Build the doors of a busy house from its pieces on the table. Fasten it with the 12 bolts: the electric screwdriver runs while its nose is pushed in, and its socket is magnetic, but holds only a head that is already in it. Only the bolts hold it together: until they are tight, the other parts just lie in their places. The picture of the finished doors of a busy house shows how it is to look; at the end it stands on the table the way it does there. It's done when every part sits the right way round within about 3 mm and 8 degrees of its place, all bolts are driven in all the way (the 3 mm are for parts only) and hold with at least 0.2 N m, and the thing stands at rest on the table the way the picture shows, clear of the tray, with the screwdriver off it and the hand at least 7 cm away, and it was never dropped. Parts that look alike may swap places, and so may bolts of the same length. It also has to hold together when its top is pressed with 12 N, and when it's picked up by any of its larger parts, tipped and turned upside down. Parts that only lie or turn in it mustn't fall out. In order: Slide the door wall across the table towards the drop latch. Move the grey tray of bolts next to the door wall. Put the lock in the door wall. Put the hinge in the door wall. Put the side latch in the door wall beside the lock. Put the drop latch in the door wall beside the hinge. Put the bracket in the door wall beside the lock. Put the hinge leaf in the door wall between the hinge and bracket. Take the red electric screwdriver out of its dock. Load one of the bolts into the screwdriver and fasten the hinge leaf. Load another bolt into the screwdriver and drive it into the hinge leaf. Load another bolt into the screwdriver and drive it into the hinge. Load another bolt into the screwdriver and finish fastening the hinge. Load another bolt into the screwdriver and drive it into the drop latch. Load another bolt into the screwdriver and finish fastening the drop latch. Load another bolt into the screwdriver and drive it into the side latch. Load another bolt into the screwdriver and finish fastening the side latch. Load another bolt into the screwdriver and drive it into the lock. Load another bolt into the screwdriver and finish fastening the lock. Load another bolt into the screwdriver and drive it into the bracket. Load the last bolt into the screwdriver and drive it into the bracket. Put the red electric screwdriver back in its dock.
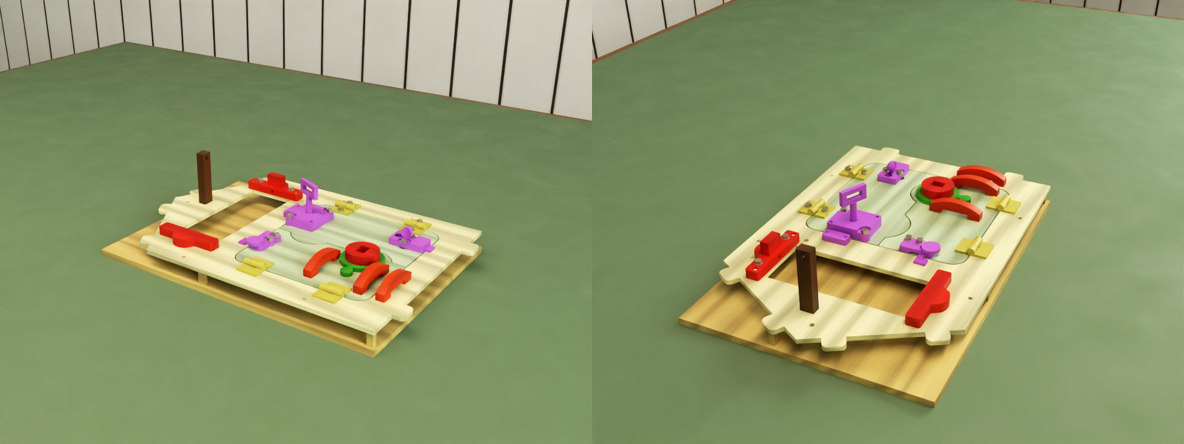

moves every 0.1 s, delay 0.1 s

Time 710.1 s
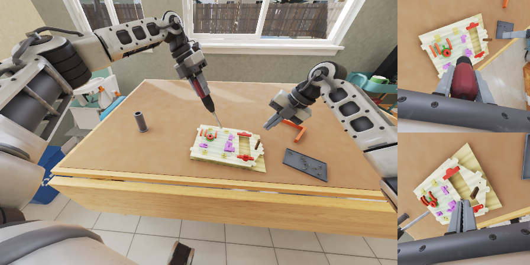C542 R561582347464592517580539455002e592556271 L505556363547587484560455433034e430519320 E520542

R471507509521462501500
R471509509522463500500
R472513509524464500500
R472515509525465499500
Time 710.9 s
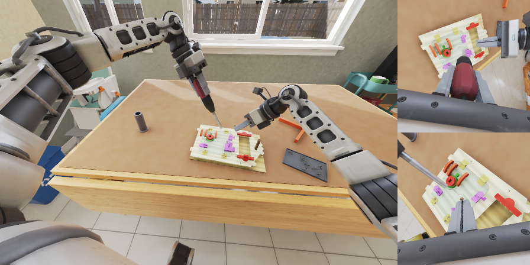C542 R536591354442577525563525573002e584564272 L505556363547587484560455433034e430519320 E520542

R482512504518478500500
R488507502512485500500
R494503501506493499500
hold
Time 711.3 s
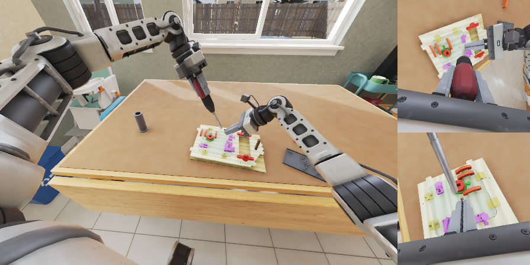C542 R528597356433571523535502594002e579566273 L505556363547587484560455434034e430519320 E520542

hold
hold
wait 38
L501499500
L503501501
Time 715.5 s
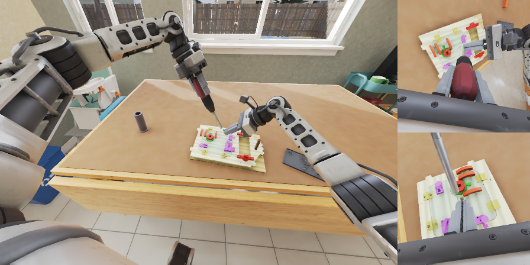C542 R528597356434571524534500594002e579566273 L505556363547587484560455434034e430519320 E520542

L505502501
L506503501
R500499499 L506503501
L504502500
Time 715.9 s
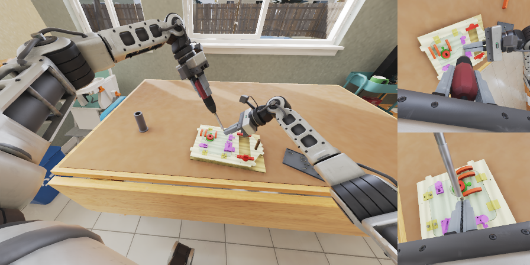C542 R528597356434571524534500594002e579566273 L507558364547587484560455434034e431520321 E520542

L502502500
L500502500
R500499500 L500502500
L499502500
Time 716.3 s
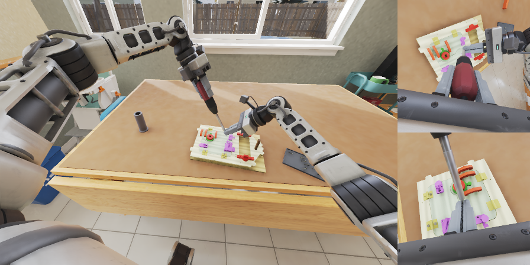C542 R528597356434571524534500594002e579566273 L508559364547587483560455434034e432520321 E520542

L498502500
L497502501
R499498500501500503500 L498502501
R499498500501501507500 L500501500
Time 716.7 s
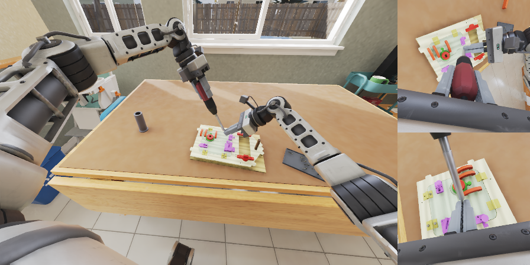C542 R528597356434571523534500594002e579566273 L507560364548586483559454434034e432521321 E520542

R499498500502501510500 L502500499
R498498500502501512500 L503500499
R498498500502501510500
L502502499
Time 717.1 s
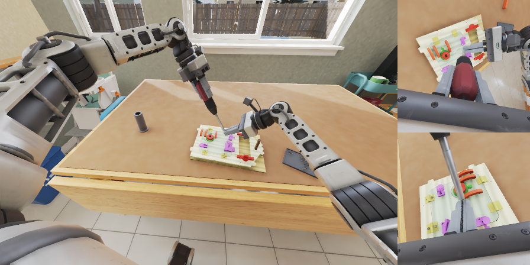C542 R528598356426562526535503594002e579569271 L507559364548586483559454434034e432521321 E520542

R499497500501500502500 L503504498
L504505498
L504505498
hold
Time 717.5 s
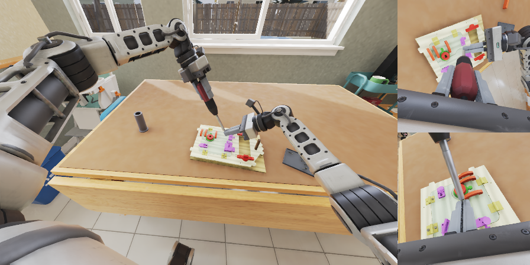C542 R528598356424559527536503593002e579571270 L508560364548586484559455434034e432521321 E520542

L501501499
L499499501
L497497501
hold
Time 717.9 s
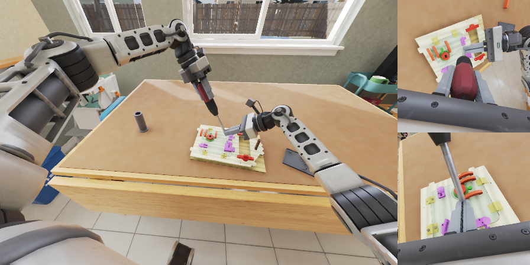C542 R528598356424559527535503593002e579571270 L508560364547586483559455434034e432521321 E520542

hold
hold
hold
hold
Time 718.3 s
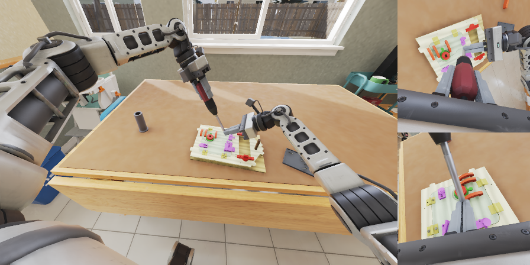C542 R527597356423558527535503594001e579571270 L507560364548586483559454434034e432521321 E520542

hold
hold
hold
hold
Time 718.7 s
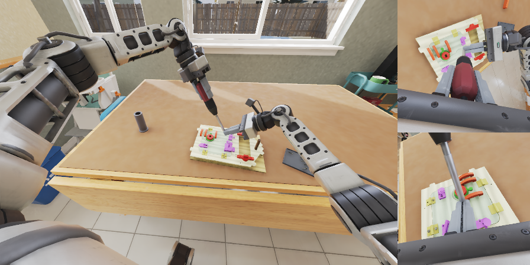C542 R527597356423558527535503594001e579571270 L508560364548586483559454434034e432521321 E520542

hold
hold
hold
hold
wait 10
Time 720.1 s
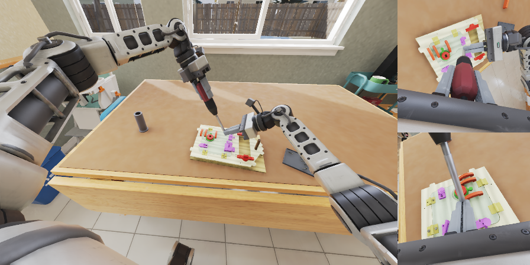C542 R527597356423558527535503594001e579571270 L508560364548586483559454434034e432521321 E520542

hold
hold
hold
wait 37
R499500500500500501515
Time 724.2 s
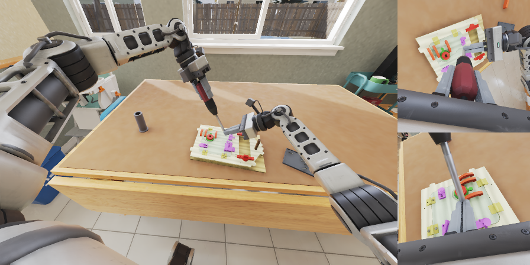C542 R527597356423558527535503594001e579571270 L508560364548586483559454434034e432521321 E520542

R499500500500500501509
R500501499500500500500
R501501499
R501501499500500500497
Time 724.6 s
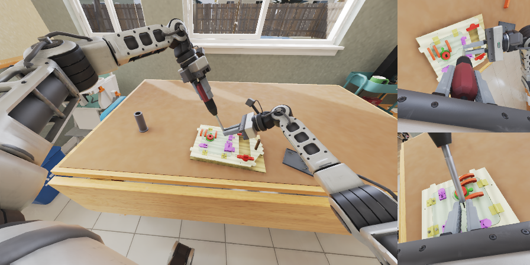C542 R527597356423558527535503594011e579571270 L508560364547587483560455434034e432521321 E520542

hold
R504498498500500500495e500501499 L498495501
R512492496499500500500 L495488502
R523487492494504499514 L491484498502499503500
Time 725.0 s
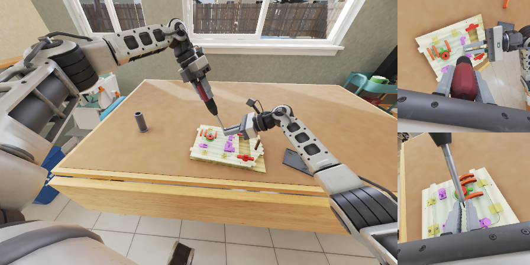C542 R528597356423558527535503594007e579571270 L508560364548586483559454434034e432521321 E520542

R530480489486513498510 L492485486504499508500
R534478486478520498500 L496491472505500513500
R537479484473525498500 L499495463506500518500
R539480484470528497500e521486494 L501498459506500520500
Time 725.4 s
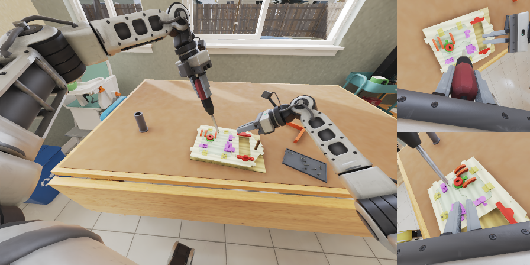C542 R542589351431566528555524580010e588569266 L505555356534593490566468432034e429516320 E520542

R539482483470529497500 L502501459506501519500
R539484483471530497500 L501505464505500517500
R540489483473532497500 L500510471504500513500
R540493483475533496500 L500514480503500509500
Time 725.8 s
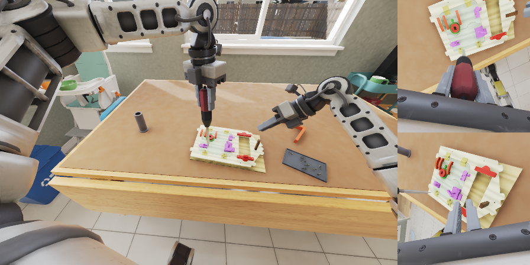C542 R559581344446581523583546533010e597562264 L505557339507600499571494430034e433508318 E520542

R540497482476534495500 L499516491
R540502482477536494500 L500514498
R539508483479537494500
R539513483482537493500 L500500500
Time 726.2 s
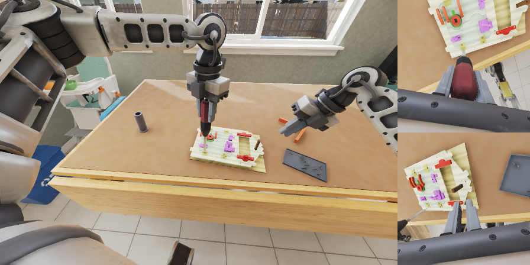C542 R577581336463591517587540470010e604557260 L505563336501600500571499430034e435508318 E520542

R540519483484537493500
R539524483486538492500e507506488
R539530484487538491500
R536532485489536491500
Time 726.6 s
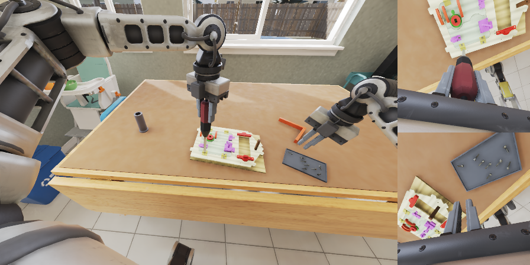C542 R594590329482598511558519421010e608558255 L505563336501600500571499430034e434508319 E520542

R533532485491534491500
R528528486493530492500
R522521489494523494500
R514514493496514496500
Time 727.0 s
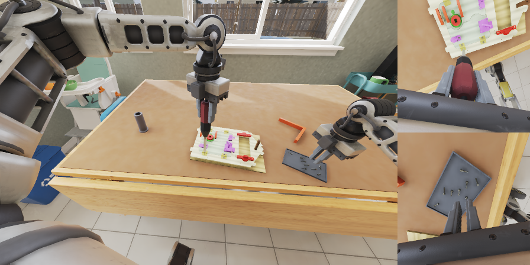C542 R608603323497600503515503401010e610561250 L505564336501600500571499430034e435508319 E520542

R506506497499506498500
hold
R500500500500500500500
hold
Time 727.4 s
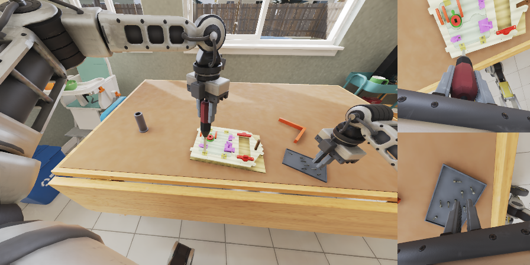C542 R610606321500600501506501400010e610562250 L505564336501600500571499430034e435508319 E520542

hold
hold
hold
hold
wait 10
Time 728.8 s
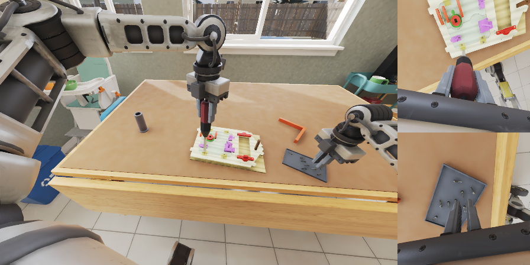C542 R610606322500600500506500400010e610562250 L505564336501600500571499430034e435508319 E520542

hold
hold
hold
hold
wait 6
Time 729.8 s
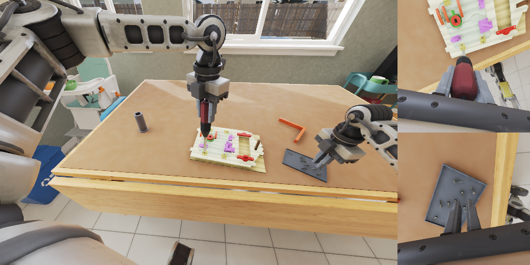C542 R610606322500600500506500400010e610562250 L505564336501600500571499430034e435508319 E520542

hold
hold
hold
hold
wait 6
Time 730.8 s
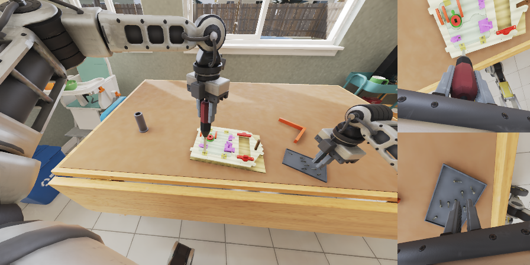C542 R610606322500600500506500400010e610562250 L505564336501600500571499430034e435508319 E520542

hold
hold
hold
hold
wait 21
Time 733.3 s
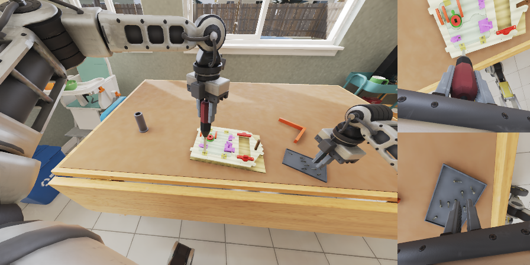C542 R610606322500600500506500400010e610562250 L505564336501600500571499430034e435508319 E520542

hold
hold
hold
hold
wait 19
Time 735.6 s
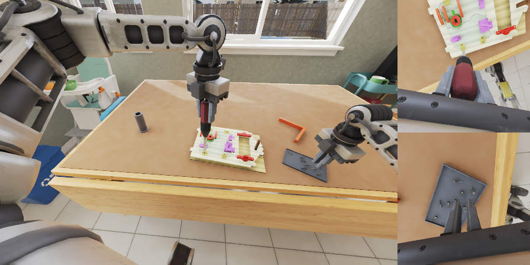C542 R610606322500600500506500400010e610562250 L505564336501600500571499430034e435508319 E520542

hold
hold
hold
hold
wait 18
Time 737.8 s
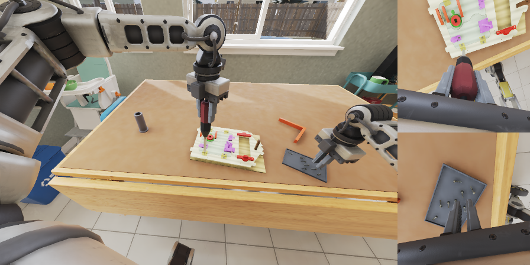C542 R610606322500600500506500400010e610562250 L505564336501600500571499430034e435508319 E520542

hold
hold
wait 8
R500501500
R500508500500501500500 L500500500
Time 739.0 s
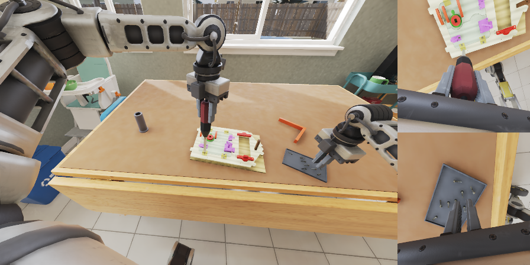C542 R610606322500600500506500400010e610562250 L505564336501600500571499430034e435508319 E520542

R500516499 L500501500
R501517499500501500500 L499503501
R501514499 L499503501
R501511499 L500502500
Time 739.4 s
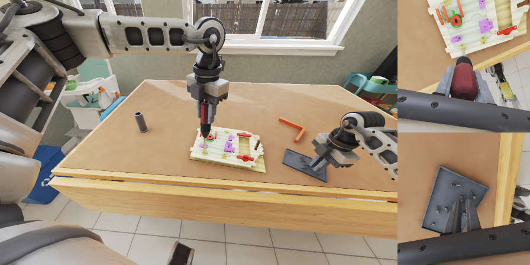C542 R611612321500600500505500400010e609564249 L505565336501600500571499430034e434509319 E520542

R500509500 L500501500
R500505500 L500501500
L500501500
L500501500
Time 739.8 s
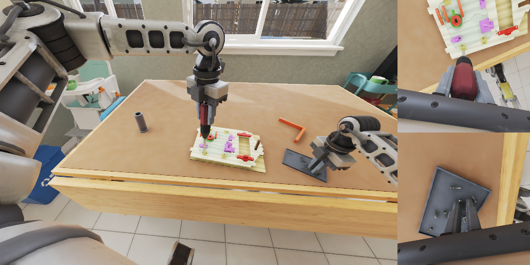C542 R611615321500600500505500400011e609565249 L505566336501600500571499430034e434509319 E520542

L500501500
hold
hold
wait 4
R500501500500500500490
